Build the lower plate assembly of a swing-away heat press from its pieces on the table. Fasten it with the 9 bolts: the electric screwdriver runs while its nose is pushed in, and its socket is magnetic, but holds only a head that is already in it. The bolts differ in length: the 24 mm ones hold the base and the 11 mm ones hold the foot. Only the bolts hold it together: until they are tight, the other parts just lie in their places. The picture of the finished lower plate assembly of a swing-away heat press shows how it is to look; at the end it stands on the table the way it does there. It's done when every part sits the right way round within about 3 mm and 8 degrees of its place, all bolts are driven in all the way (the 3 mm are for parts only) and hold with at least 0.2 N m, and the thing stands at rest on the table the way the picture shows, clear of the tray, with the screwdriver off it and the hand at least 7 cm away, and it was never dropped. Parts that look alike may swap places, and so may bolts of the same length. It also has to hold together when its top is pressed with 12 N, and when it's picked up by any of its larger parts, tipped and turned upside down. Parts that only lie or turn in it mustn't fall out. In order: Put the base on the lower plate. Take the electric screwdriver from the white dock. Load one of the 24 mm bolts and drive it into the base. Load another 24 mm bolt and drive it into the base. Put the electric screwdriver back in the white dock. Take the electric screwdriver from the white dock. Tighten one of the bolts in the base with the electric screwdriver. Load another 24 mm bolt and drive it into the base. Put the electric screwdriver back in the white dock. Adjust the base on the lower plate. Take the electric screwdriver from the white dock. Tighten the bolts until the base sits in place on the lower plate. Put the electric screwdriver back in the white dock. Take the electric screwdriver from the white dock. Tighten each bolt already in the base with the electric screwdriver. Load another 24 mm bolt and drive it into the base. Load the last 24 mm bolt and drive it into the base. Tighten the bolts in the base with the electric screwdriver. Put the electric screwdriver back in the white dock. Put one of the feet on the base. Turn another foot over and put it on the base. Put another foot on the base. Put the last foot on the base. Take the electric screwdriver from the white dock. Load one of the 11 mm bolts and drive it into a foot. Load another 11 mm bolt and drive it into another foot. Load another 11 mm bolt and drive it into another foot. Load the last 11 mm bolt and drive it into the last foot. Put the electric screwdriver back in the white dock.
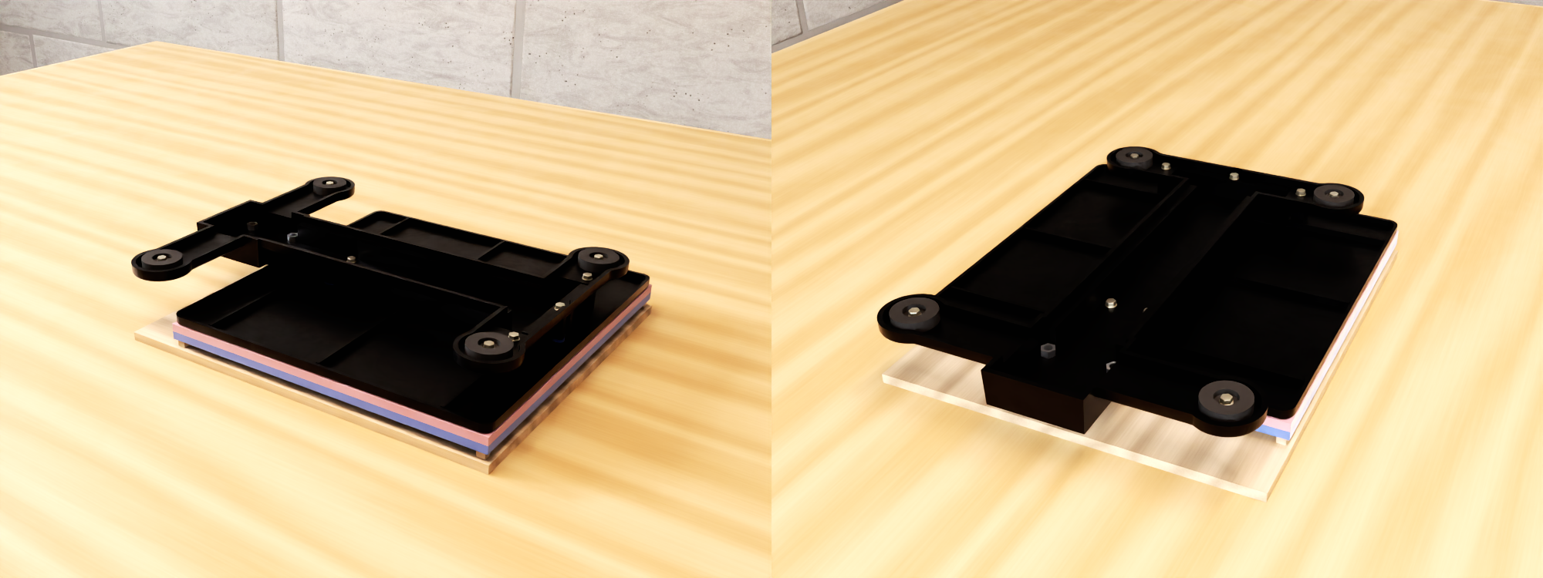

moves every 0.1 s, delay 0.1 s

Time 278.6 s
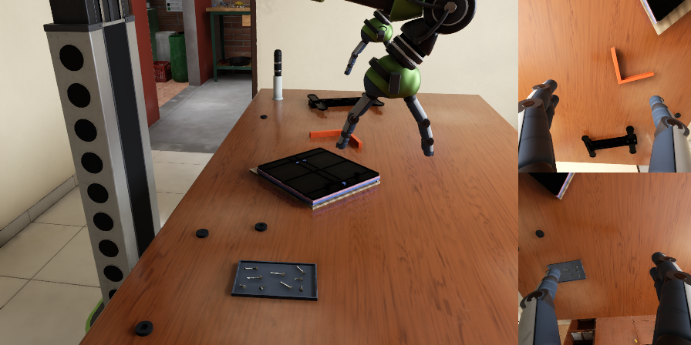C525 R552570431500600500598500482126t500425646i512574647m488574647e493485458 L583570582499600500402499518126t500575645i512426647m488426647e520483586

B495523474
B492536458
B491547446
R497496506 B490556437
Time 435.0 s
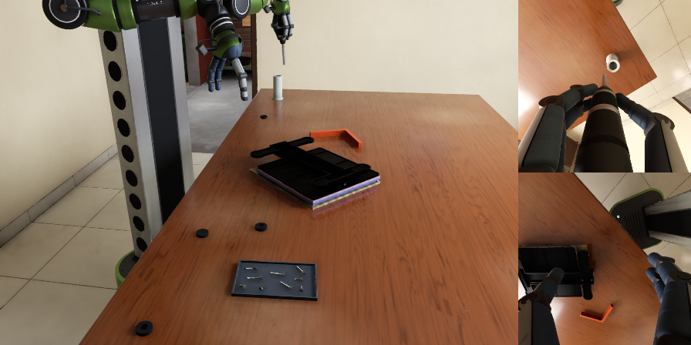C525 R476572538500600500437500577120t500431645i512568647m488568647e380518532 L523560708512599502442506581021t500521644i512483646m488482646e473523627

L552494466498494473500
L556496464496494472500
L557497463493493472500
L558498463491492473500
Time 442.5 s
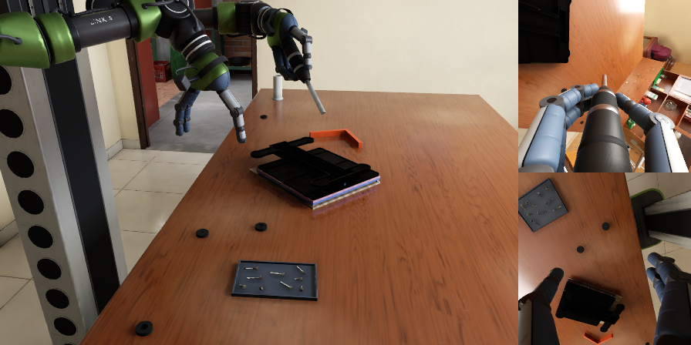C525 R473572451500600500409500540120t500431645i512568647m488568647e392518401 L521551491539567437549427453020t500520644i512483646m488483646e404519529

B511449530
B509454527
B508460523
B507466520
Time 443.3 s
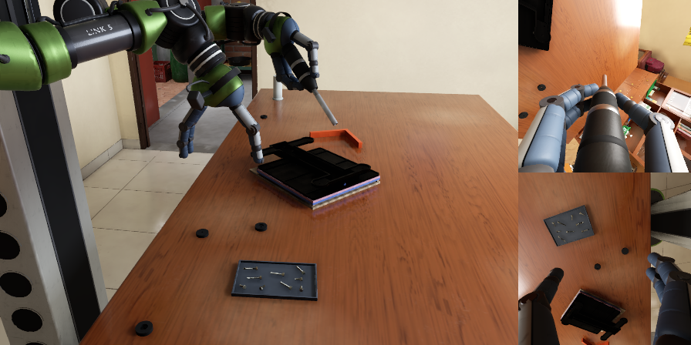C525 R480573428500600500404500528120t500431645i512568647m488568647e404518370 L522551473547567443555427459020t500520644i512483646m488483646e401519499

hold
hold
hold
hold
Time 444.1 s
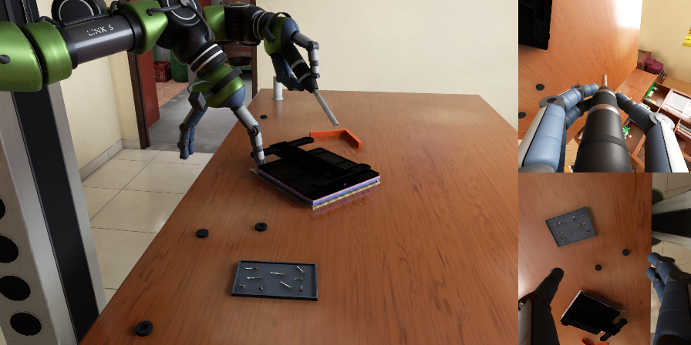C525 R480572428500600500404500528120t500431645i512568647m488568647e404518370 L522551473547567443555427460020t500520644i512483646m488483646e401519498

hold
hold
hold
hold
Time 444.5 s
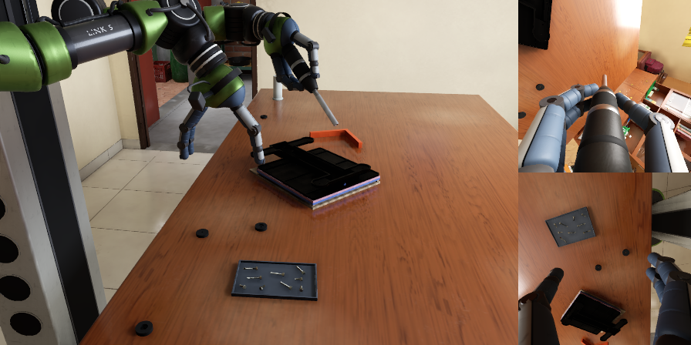C525 R480572428500600500404500528120t500431645i512568647m488568647e404518370 L522551474547567443555427460020t500520644i512483646m488483646e401519498

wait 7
Rt500499500i500501500m500501500
Rt500497500i500503500m500503500
Rt500495500i500505500m500505500
Rt500495500i500504500m500504500
Rt500497500
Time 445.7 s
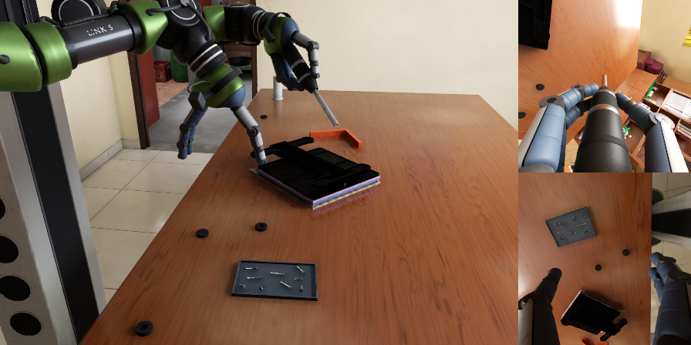C525 R480572428500600500404500528126t500425645i512573647m488573647e404518370 L522551474547567443555427460020t500520644i512483646m488483646e401519498

Ri500501500m500501500
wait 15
Rt500502500i500498500m500498500
R500501499t500504502i500497501m500497501
R502503499500499500500t500510504i500492503m500492503
R505508497500497501500t500521505i500484504m500484504 Li500523490
R508512495500495502500t500529505i500477505m500477505
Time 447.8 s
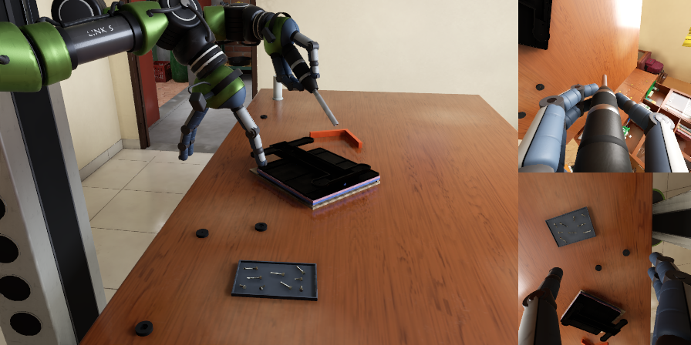C525 R481573428500600500404500527114t500435649i512566649m488566649e404518370 L522551473547567443555427460020t500520644i512483646m488483646e401519498

R511517493500493502500t500529502i500478503m500478503
R514521491500491502500t500525499i500481501m500481501
R517525490500490502500t500513497i500489499m500489499
R519527488500489501500t500511495i500489497m500489497
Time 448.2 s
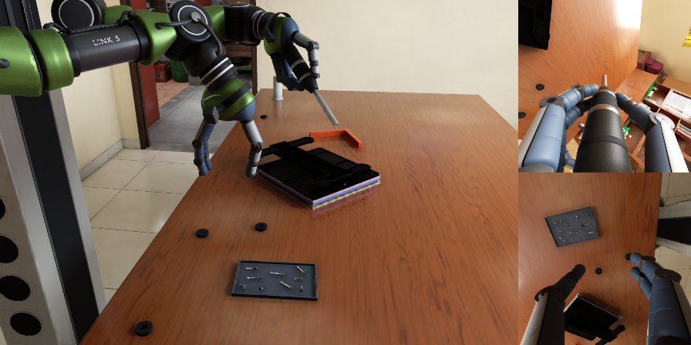C525 R485580425497600499402497519058t500467650i512542652m488542652e403518374 L522551474547567443555427460020t500520644i512483646m488483646e401519498

R520529488500489500500t500508495i500490496m500490496
R519530487500489500500t500517491i500482493m500482493
R519530487501489499500t500515491i500483493m500483493
R519529487501489498500t500513493i500486495m500486495
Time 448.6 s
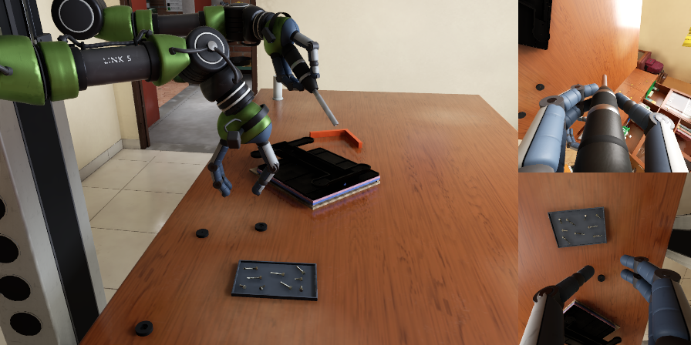C525 R491589422496600499400496507024t500483641i512524645m488524645e403519379 L522551474547567443555427460020t500520644i512483646m488483646e401519498

R518529488501490497500t500503497i500495497m500495497
R517529489501491497500t500510482i500485478m500485478
R514529491501492497500t500511478i500486479m500486479
R512528493500493497500t500493495i500501493m500501493
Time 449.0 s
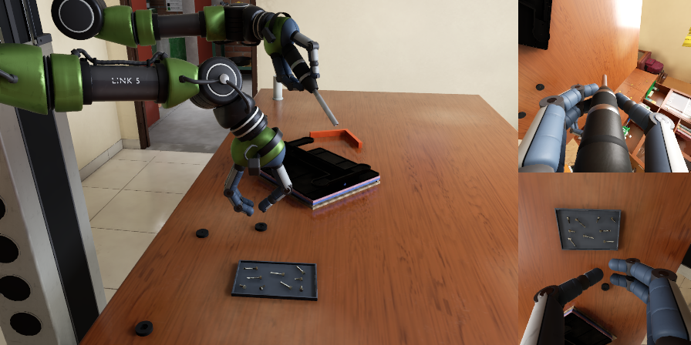C525 R497598418498600500400498496000t500495625i512507627m488507627e404520383 L522551474547567443555427460020t500520644i512483646m488483646e401519498

R508525495
R505522496t500490507i500507505m500507505
R502516498t500498502
R500511499i500499500m500499500
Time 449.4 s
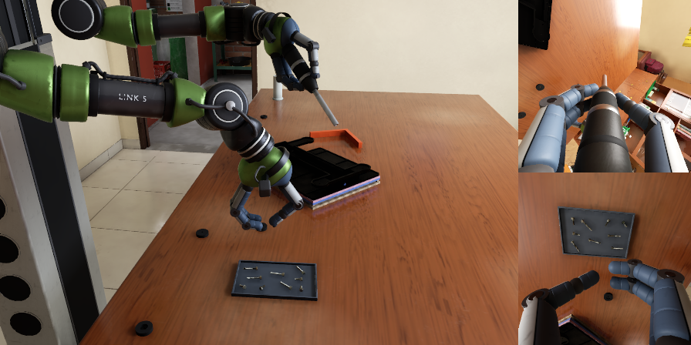C525 R499606417500600499400500492012t500485629i512514630m488514630e406521385 L522551474547567443555427460020t500520644i512483646m488483646e401519498

R500506500
R499503500
hold
hold
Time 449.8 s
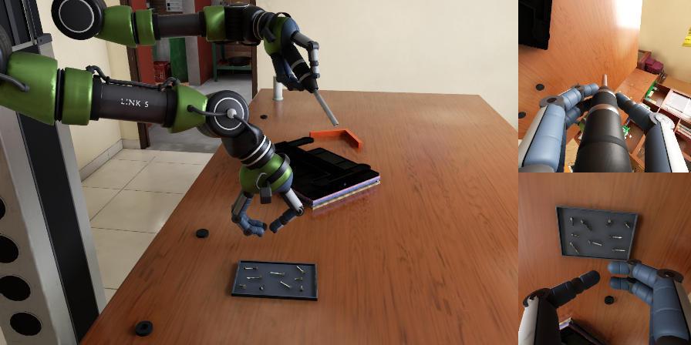C525 R499607417500600500400500492010t500486629i512513630m488513630e407521385 L522551474547567443555427460020t500520644i512483646m488483646e401519498

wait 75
R500501498
R502502495500501501500
R506506490500503501500
R510510484500505502500
R514515477500507503500
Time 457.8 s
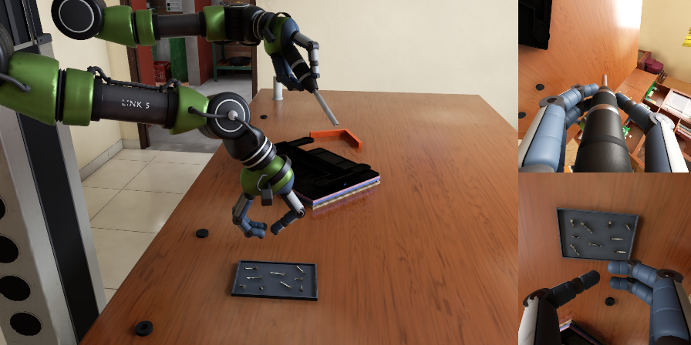C525 R500608416499600500400499493010t500486629i512513630m488513630e408521386 L522551474547567443555427460020t500520644i512483646m488483646e401519498

R518519473500508504500
R518523472500508504500
R516524476500507504500
R511523481500505503500
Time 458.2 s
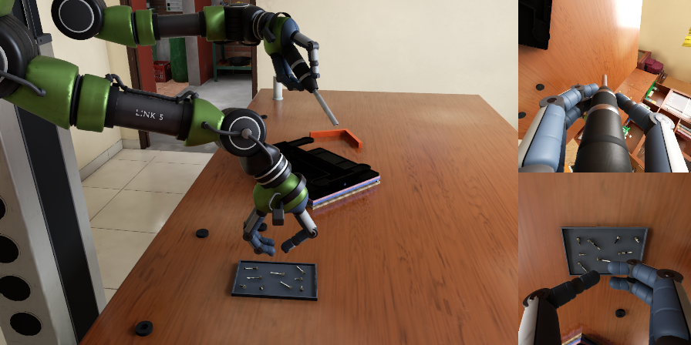C525 R506614407495600500400495502010t500486629i512513630m488513630e415522390 L522551474547567443555427460020t500520644i512483646m488483646e401519498

R507520488
R503516493
R501511497
R500507499
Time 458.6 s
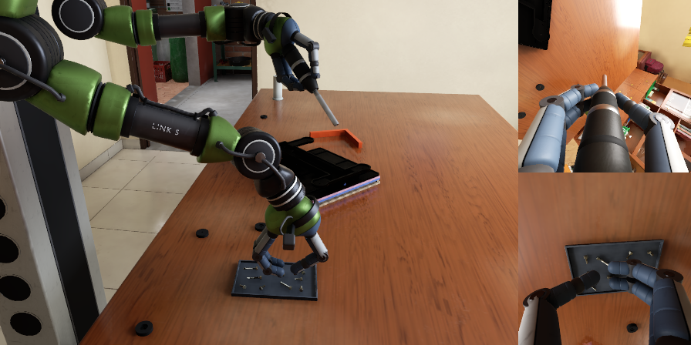C525 R508621403493600500400493505010t500486629i512513630m488513630e420523392 L522551473547567443555427460020t500520644i512483646m488483646e401519498

hold
hold
hold
hold
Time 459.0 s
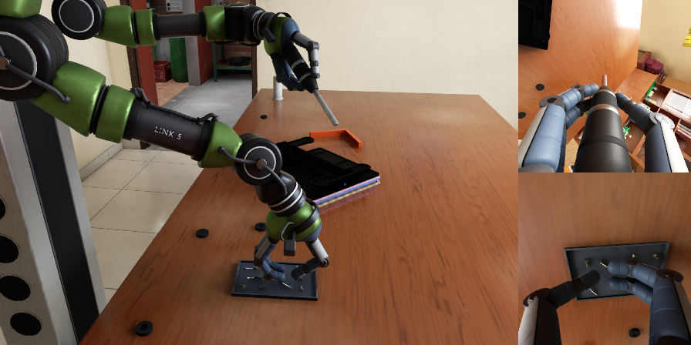C525 R508622403493600500400493505010t500486629i512513630m488513630e421523392 L522551474547567443555427460020t500520644i512483646m488483646e401519498

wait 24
R499501500500502500500
R499503500500504500500
R499505500500506499500
R499507500500506499500
R499507500500506499500
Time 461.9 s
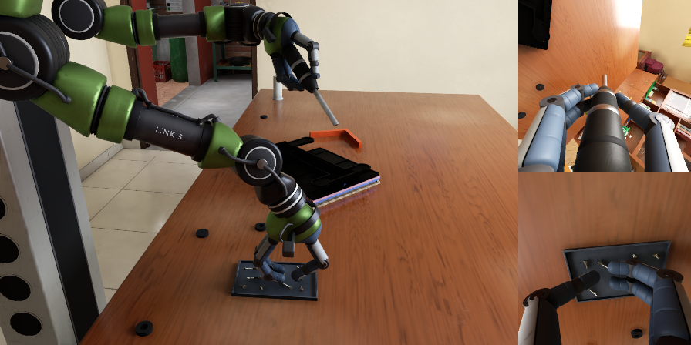C525 R508623403493600501401493509010t500486629i512513630m488513630e421523392 L522551474547567443555427460020t500520644i512483646m488483646e401519498

R499506500500505500500
R499505500
R498504500
R499503500
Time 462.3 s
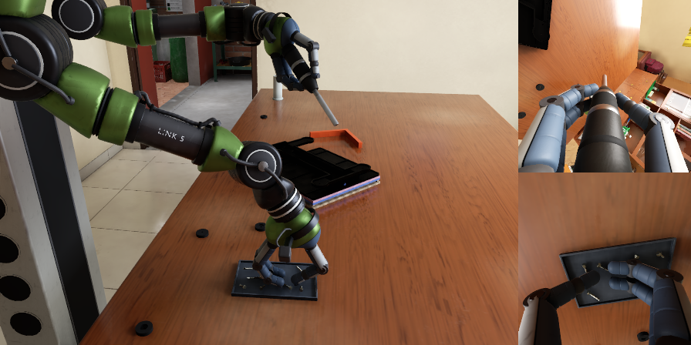C525 R508625403493600501401493514010t500486629i512513630m488513630e423523392 L522551474547567443555427460020t500520644i512483646m488483646e401519498

R499502500
R499502500
R499503500
hold
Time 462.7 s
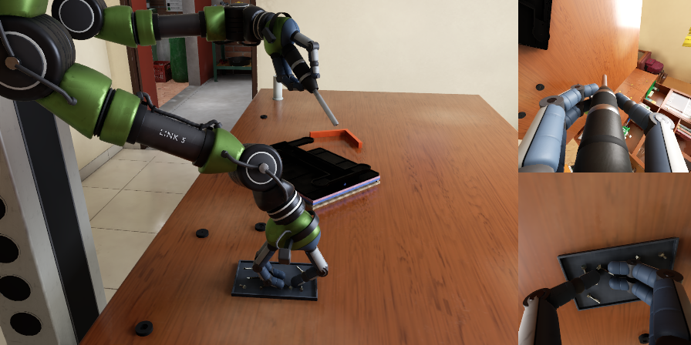C525 R508626403493600501401493514010t500486629i512513630m488513630e423523392 L522551474547567443555427460020t500520644i512483646m488483646e401519498

R499499500 Lt500469483
hold
R498499500
Rt500500501
hold
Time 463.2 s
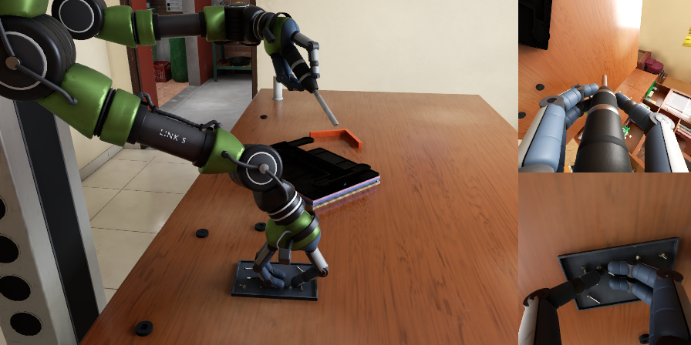C525 R508626403493600501401493514009t500486630i512513630m488513630e423523392 L522551474547567443555427460020t500520644i512483646m488483646e401519498

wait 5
Rt500499501
Rt500501500i500498500m500498500
Rt500502499i500499500m500499500
R499501500t500504498i500498499m500498499
Rt500505497i500497498m500497498
Rt500505498
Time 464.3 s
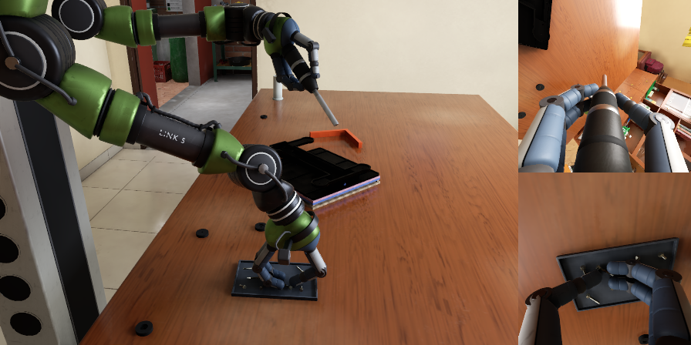C525 R508627403493600501401493514004t500490628i512511629m488511629e423523392 L522551474547567443555427460020t500520644i512483646m488483646e401519498

Ri500497499m500497499
hold
Rt500502500i500498500m500498500
Ri500498500m500498500
hold
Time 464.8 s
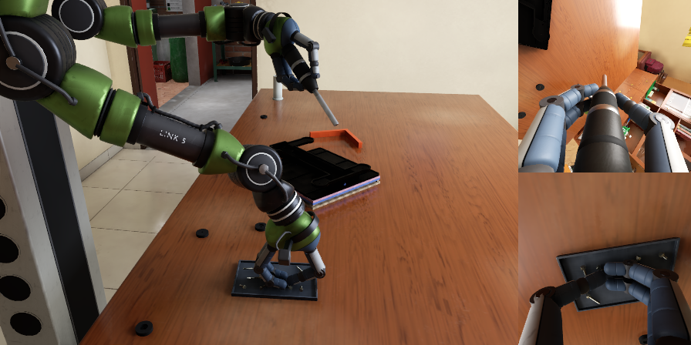C525 R508627403493600501401493514000t500493627i512508628m488508628e423523392 L522551474547567443555427460020t500520644i512483646m488483646e401519498

Ri500499501m500499501
R499501500t500501500i500498500m500499500
Rt500502500m500498500 Lt500469484
R499502500
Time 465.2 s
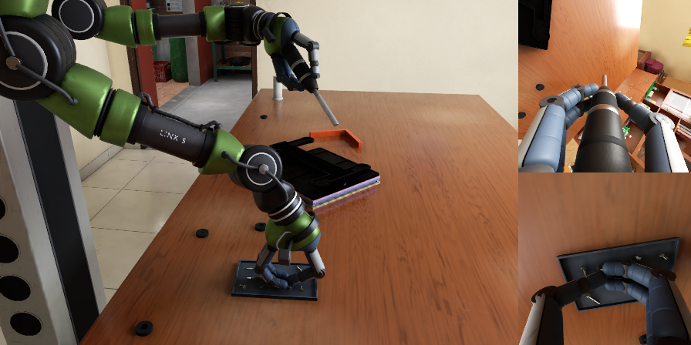C525 R508627403493600501401493514000t500494627i512506629m488506629e423523392 L522551474547567443555427460020t500520644i512483646m488483646e401519498

Ri500498500m500498500
Rt500502499
Rm500498499
R498498500t500500501m500499500
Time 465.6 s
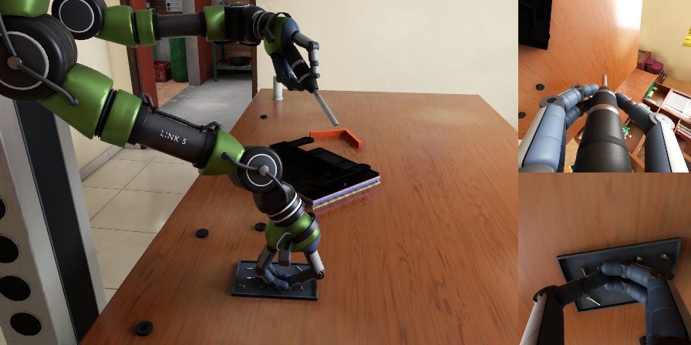C525 R508627403493600501401493514000t500496627i512505629m488505629e424523392 L522551474547567443555427460020t500520644i512483646m488483646e401519498

R499497500
R499494500
R499492500t500501500
R499489499m500498500
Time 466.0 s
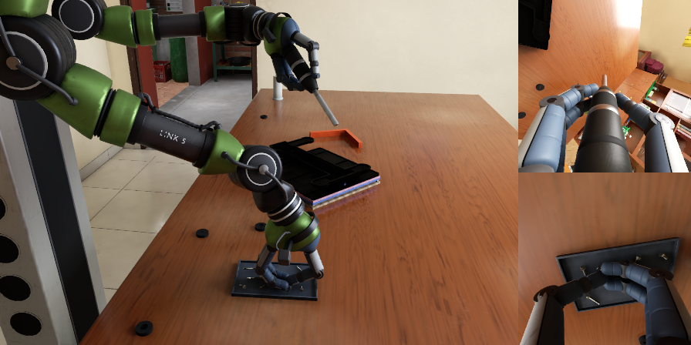C525 R508626403493600501401493514000t500495628i512504629m488505630e423523392 L522551474547567443555427460020t500520644i512483646m488483646e401519498

R499487499i500499500
R500486500
R499487500
R499490500t500502500
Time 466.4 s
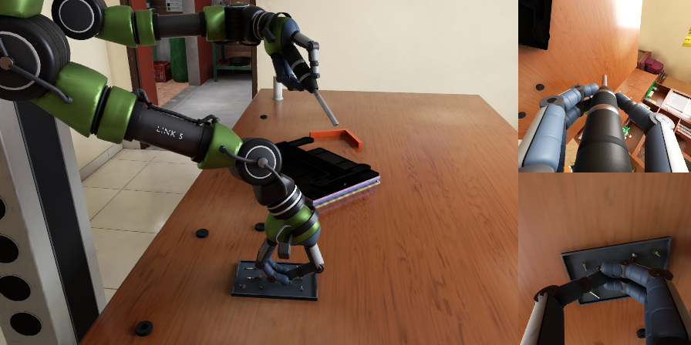C525 R508622403493600501401493514000t500496628i512504630m488505630e421523392 L522551474547567443555427460020t500520644i512483646m488483646e401519498

hold
Rm500498499
R499499500i500498499
hold
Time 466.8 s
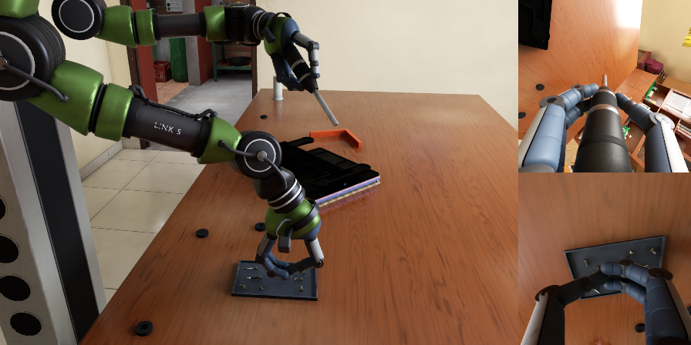C525 R508621403493600501401493515000t500496628i512504630m488505630e420523391 L522551474547567443555427460020t500520644i512483646m488483646e401519498

hold
Rt500502499m500497499
hold
hold
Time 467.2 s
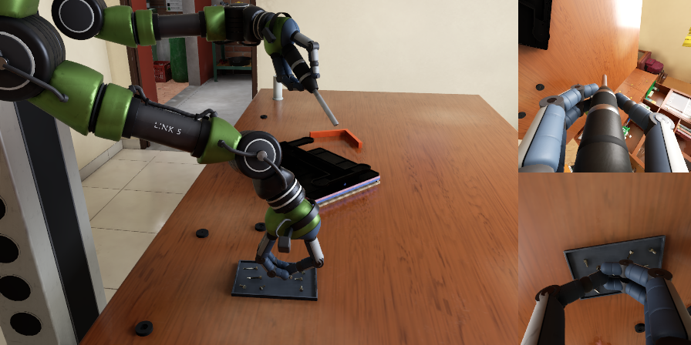C525 R508621403493600501401493514000t500496628i512504630m488505630e420523391 L522551474547567443555427460020t500520644i512483646m488483646e401519498

Ri500498499
hold
hold
hold
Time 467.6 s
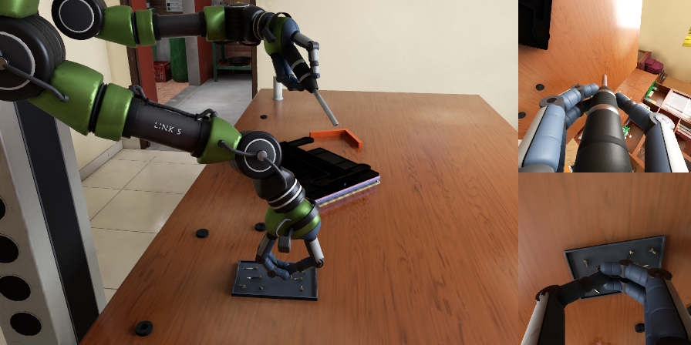C525 R508621403493600501401493514000t500497628i512504630m488504630e420523391 L522551474547567443555427460020t500520644i512483646m488483646e401519498

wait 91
R499498500
R499496500
R500493500501501500500
R500489501503504500500
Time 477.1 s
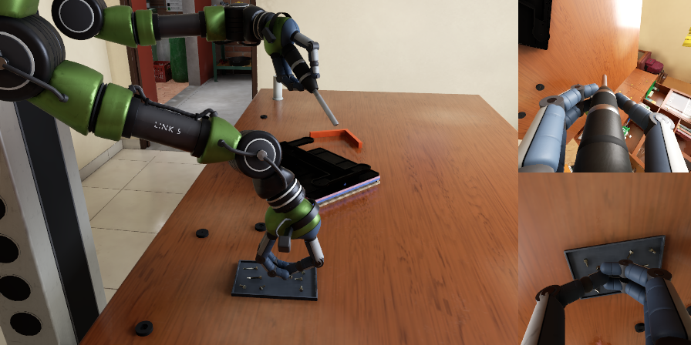C525 R508620403493600501401493515000t500497628i512504630m488504630e419523391 L522551474547567443555427460020t500520644i512483646m488483646e401519498

R502486502506509501500
R503484504511515502500
R505484505515521503500
R506486507520527504500
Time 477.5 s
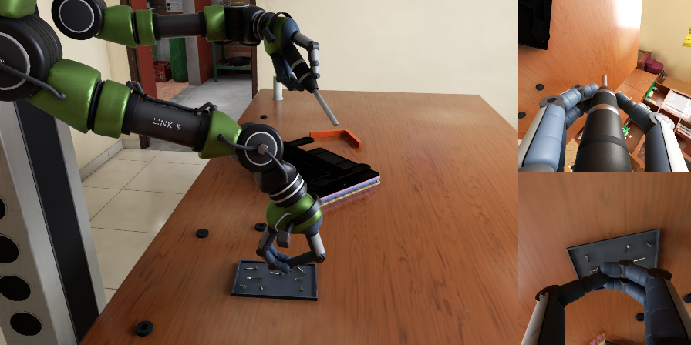C525 R509616404492599509403490524000t500497628i512504630m488504630e419523392 L522551474547567443555427460020t500520644i512483646m488483646e401519498

R508488508523532506500
R508489509525534507500
R509490509525535508500
R508491510525535509500
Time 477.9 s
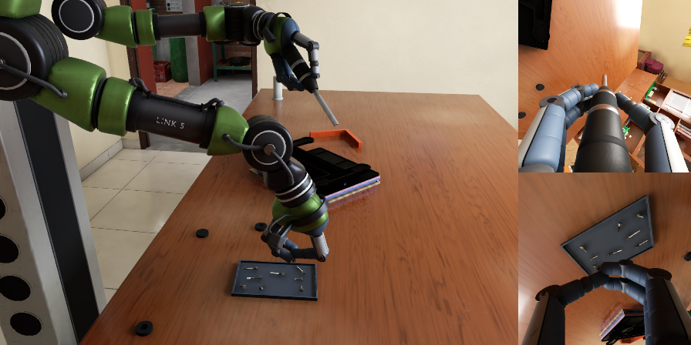C525 R511612407494593535417476550000t500497628i512504630m488504630e421523392 L522551474547567443555427460020t500520644i512483646m488483646e401519498

R509491510526535510500
R509491511526535510500
R509490511526535511500
R508490511526534513500
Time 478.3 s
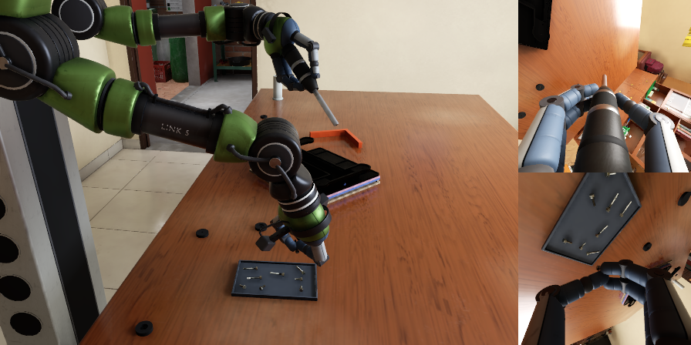C525 R514610411503580560443452567000t500497628i512504630m488504630e424523393 L522551473547567443555427460020t500520644i512483646m488483646e401519498

R508491511526534514500
R509490512526533515500
R509490512526532516500
R509490513526532518500
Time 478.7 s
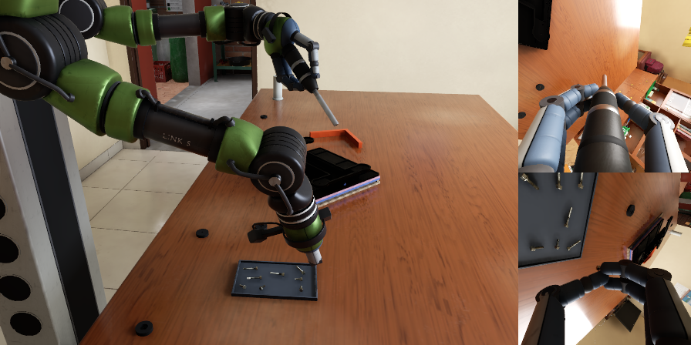C525 R518607416518562576477427565000t500497628i512504630m488504630e426523392 L522551473547567443555427460020t500520644i512483646m488483646e401519498

R508490513526531519500
R508490513526530520500
R509490514526529521500
R510489515526528523500
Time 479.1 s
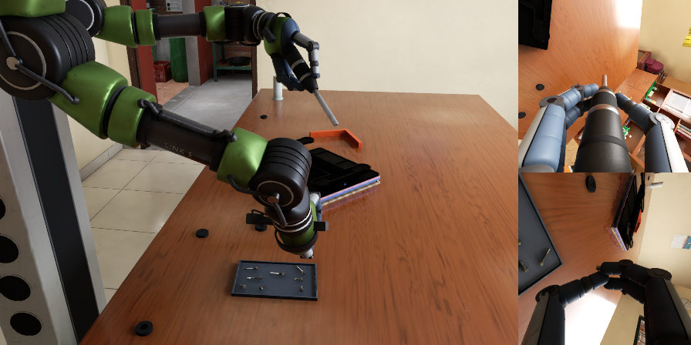C525 R520604419532547582509412547000t500497628i512504630m488504630e428523392 L522551473547567443555427460020t500520644i512483646m488483646e401519498

R510489515526527524500
R510489515526526526500
R510489515526524527500
R511488516526523528500
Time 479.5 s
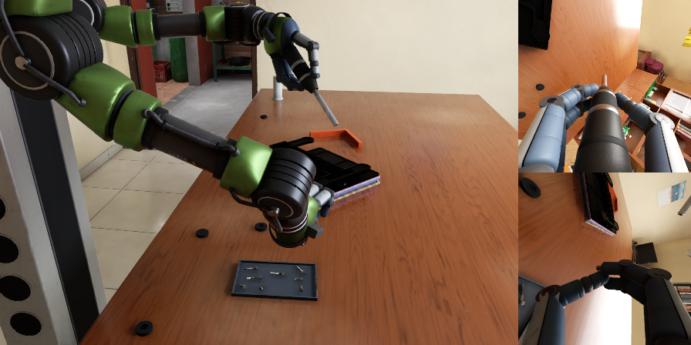C525 R525600425549533581545411509000t500497628i512504630m488504630e432523392 L522551473547567443555427460020t500520644i512483646m488483646e401519498

R511488516526522529500
R511487517526520530500
R512487517525518531500
R512486517525516533500
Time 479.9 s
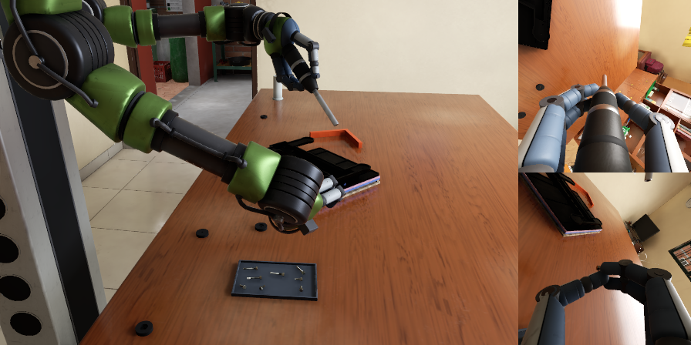C525 R528597429557529577566428478000t500497628i512504630m488504630e435523391 L522551473547567443555427460020t500520644i512483646m488483646e401519498

R512486517525515534500
R512486517525513535500
R512486517524511535500 L498499500
R511486517522509533500 L496500499
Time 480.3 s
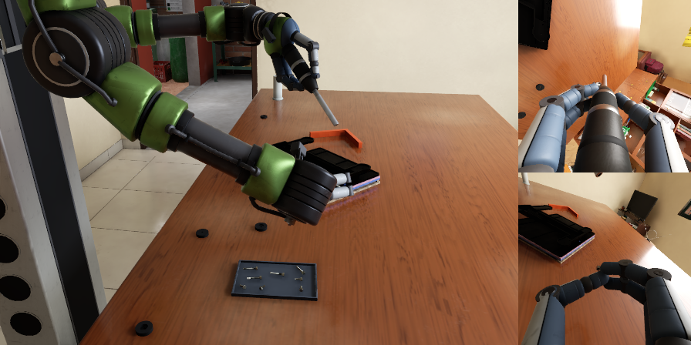C525 R533592435560530574580470448000t500497628i512504630m488504630e444521391 L522551473547567443555427460020t500520644i512483646m488483646e401519498

R510487518519506529500 L494502497
R508488519515504524500 L493504494
R506490519511503518500 L492507492501500500500
R504492517507502511500 L492510490
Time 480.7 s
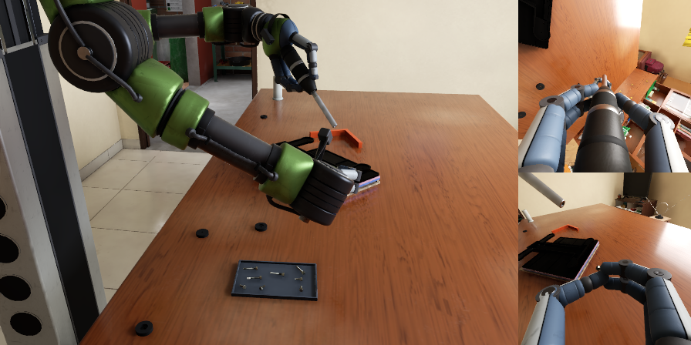C525 R536589441555534576579506440000t500497628i512504630m488504630e450520391 L521552472547567443555427460020t500520644i512483646m488483646e399519499

R501494515504501506500 L493513488
R500495512 L496514487
R499497508 L498514487
L500512489
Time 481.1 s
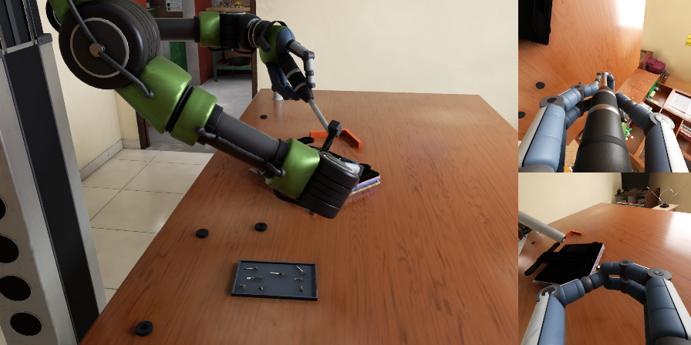C525 R537587445554535577578515439000t500497628i512504630m488504630e451520392 L519556469547567443555427459020t500520644i512483646m488483646e398518501

L500509491
L500506493
L500504495
R499499500
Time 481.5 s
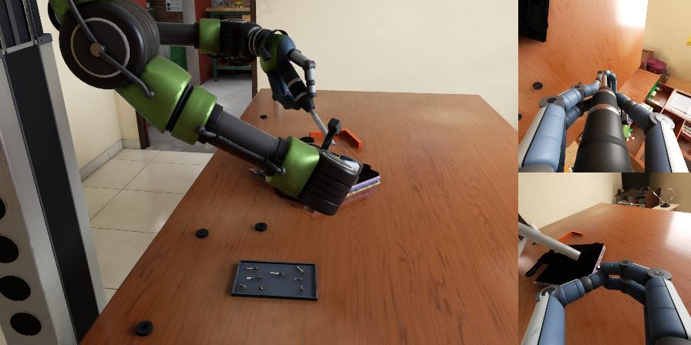C525 R537587446554535577578515439000t500497628i512504630m488504630e451520392 L520559466547567443555427459020t500520644i512483646m488483646e399519502

hold
hold
hold
hold
hold
hold
hold
hold
hold
hold
hold
hold
hold
hold
hold
hold
hold
hold
hold
hold
hold
hold
hold
hold
hold
hold
hold
hold
hold
hold
Li500522491
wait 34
L498498500502502498500
L498499500510513489500
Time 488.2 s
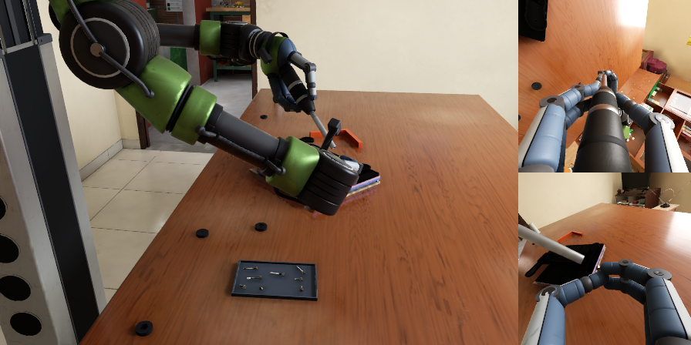C525 R537587446554534577578515439000t500497628i512504630m488504630e451520392 L520560465547567443554427459020t500520644i512483646m488483646e399519502

L498499500518525478500
L499499501524534470500
L499498501527539466500
L499499501528541465500
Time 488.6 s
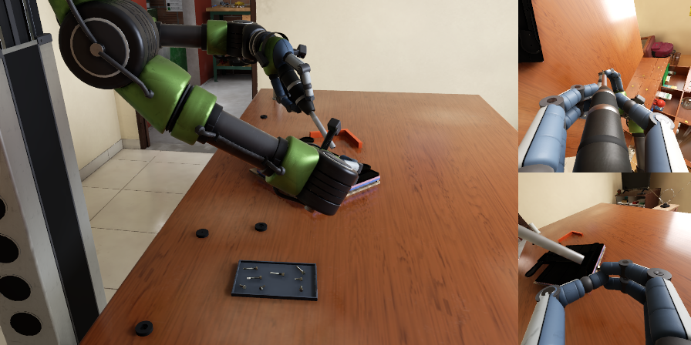C525 R537587446554534577578515439000t500497628i512504630m488504630e451520392 L520560465548567444519430432020t500520644i512483646m488483646e405520501

L499498500528542465500
L499499500529542465500
L498499500529542465500
L498499501529542465500
